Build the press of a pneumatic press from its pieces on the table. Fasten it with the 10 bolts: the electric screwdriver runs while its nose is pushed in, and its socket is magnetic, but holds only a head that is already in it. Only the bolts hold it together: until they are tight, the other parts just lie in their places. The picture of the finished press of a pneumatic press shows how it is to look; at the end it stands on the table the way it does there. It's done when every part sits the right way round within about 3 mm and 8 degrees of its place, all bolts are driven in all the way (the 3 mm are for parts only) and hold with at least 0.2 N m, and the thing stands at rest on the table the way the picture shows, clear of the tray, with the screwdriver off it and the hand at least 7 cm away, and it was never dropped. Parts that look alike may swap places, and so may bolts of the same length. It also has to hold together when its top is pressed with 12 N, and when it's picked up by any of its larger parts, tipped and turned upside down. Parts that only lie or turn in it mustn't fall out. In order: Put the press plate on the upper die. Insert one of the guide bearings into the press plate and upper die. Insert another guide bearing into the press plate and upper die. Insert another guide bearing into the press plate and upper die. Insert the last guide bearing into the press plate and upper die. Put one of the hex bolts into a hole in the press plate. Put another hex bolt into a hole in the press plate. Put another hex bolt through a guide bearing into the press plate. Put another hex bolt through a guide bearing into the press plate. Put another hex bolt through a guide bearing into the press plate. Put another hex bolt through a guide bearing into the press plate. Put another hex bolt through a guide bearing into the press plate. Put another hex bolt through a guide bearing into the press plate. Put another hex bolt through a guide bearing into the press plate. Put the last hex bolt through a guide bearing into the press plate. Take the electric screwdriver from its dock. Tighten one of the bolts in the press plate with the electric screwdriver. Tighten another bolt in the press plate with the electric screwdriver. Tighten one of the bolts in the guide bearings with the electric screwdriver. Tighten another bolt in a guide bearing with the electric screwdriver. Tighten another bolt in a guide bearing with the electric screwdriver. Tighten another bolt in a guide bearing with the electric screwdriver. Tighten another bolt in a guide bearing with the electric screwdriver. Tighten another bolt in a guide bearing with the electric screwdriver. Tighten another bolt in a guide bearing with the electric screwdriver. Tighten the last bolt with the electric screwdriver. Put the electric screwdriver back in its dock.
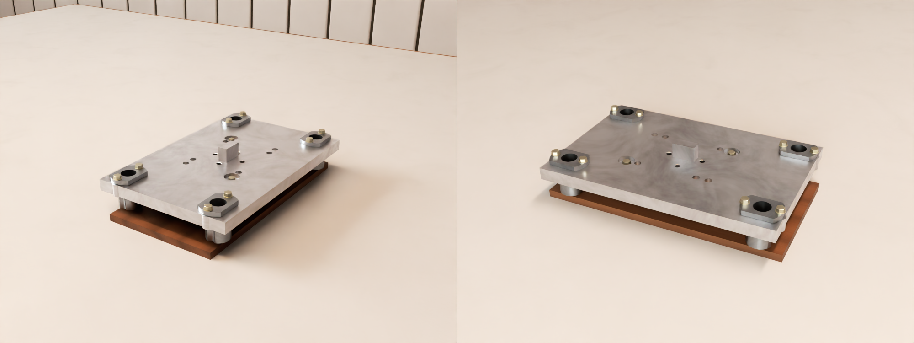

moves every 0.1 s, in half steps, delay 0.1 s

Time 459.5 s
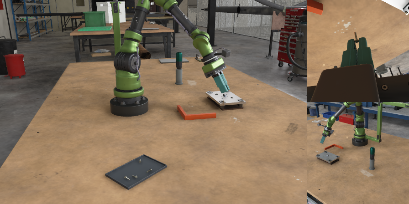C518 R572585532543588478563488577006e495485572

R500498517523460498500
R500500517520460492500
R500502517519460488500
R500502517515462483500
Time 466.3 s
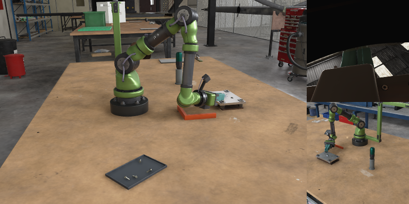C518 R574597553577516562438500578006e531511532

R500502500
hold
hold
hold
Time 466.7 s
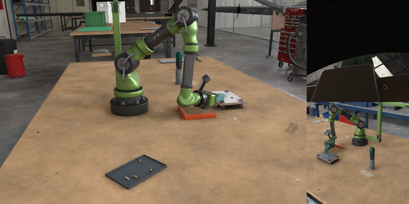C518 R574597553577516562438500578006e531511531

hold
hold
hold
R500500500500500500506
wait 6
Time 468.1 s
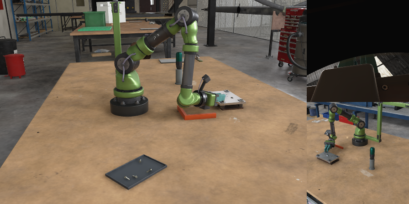C518 R574597553577516562438500578012e531511531

hold
hold
hold
hold
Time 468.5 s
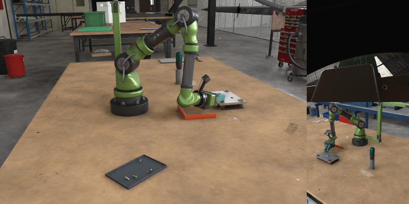C518 R574597553577516562438500578012e531511531

hold
hold
hold
hold
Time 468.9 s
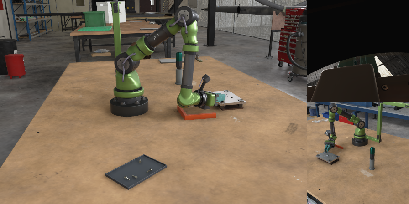C518 R574597553577516562438500578012e531511531

hold
hold
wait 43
R499496498
R499490498
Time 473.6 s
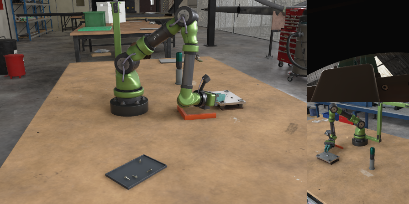C518 R574597553577516562437500578012e531511531

R494482496501502502500
R490476491503502507510
R482480475506502515500
R471484460510504524500
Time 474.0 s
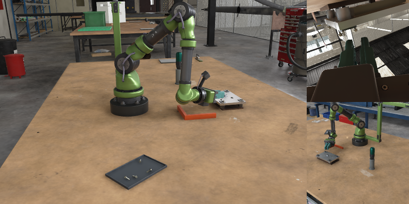C518 R572593551577518561438497579012e528507532

R462488446511508532500
R458490437513508538500
R454492432514510540500
R450494432514514540500
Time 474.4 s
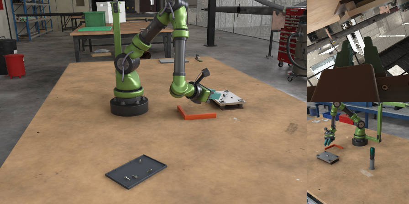C518 R563590538574532559447475581022e521500532

R450496432514516540500
R451496431514516540500
R452496433511516539500
R452498433511518539500
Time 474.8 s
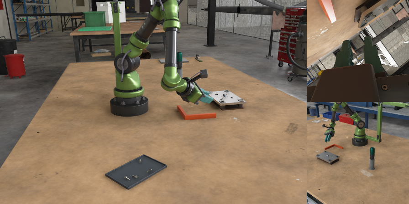C518 R554589525570546555465456582022e513494531

R451500431510520537500
R451502429510522537500
R450502427508524538500
R451502429508524538500
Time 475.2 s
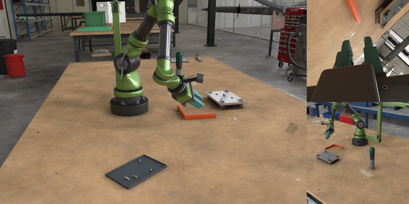C518 R542589508561563548496442581022e509492529

R451502431508526536500e507508491
R452504433505528535500
R451508435505528535500
R449510436505530535500
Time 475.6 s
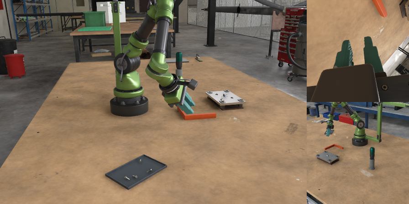C518 R531590493551576540528441576022e510493527

R450510434502532533500
R451508431502532532500
R451508431502532532500
R450512434499534530500
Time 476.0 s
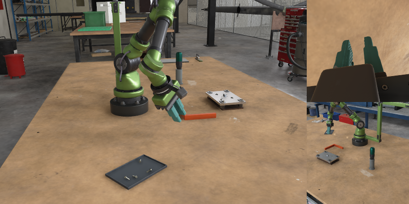C518 R520591478540586531559450564022e512497522

R450512434496534529500
R449508430496536529500
R449508430496536527500
R448514434495536526500
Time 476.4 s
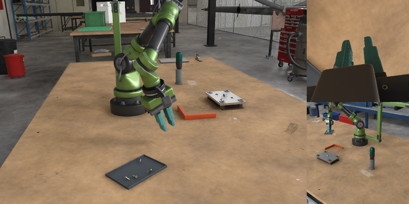C518 R509594462526594521583467545022e515502517

R448516432492538524500
R448516428491538525500
R453518430490536523500
R457518440490532519500
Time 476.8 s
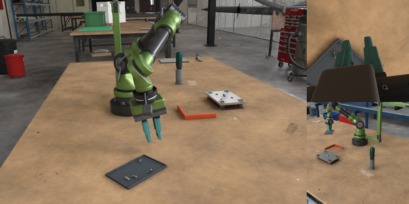C518 R498597447513599510597486520022e516510509

R463520450491528514500
R471520460492524512500
R478520466493518509500
R483520472495512509500
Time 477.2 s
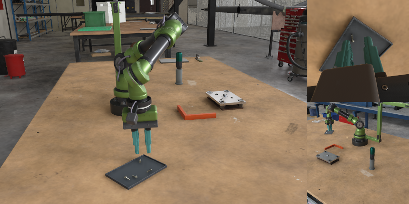C518 R490601437503600503600497501022e517517503

R487520484496508506500
R493520492497506503500
R497516497
R500510500
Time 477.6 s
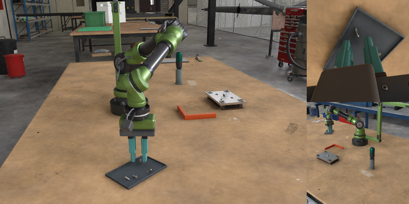C518 R488606433500600500600500495022e518522500

R500504500
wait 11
R500502500500500500494
R501504502
R503504501
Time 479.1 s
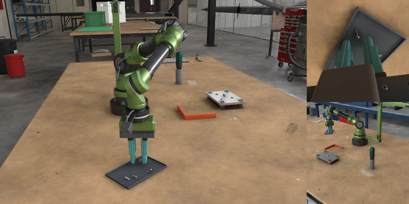C518 R488607433500600500600500495022e518522500

R503506501500500500494
R502508499
R500508500
R501506502
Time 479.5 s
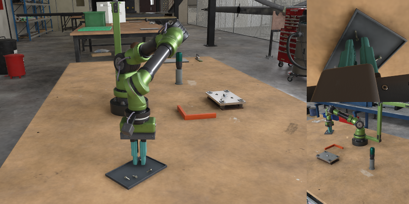C518 R488608434500600500600500495012e518523500

R501506502
R502506499
hold
hold
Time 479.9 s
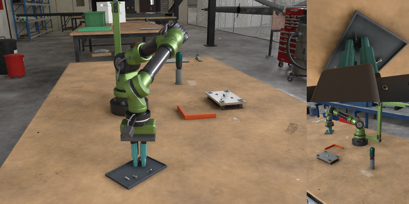C518 R488609434500600500600500495012e518524500

R500502500500500500496
hold
hold
R498502501500500500497
hold
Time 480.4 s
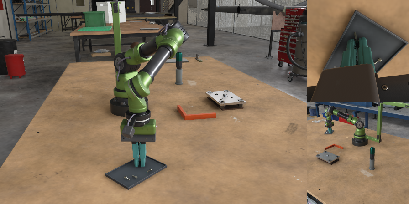C518 R489609434500600500600500495006e518524500

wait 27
R500500500
R499494498
R503488497
R510478498497502497500e504490509
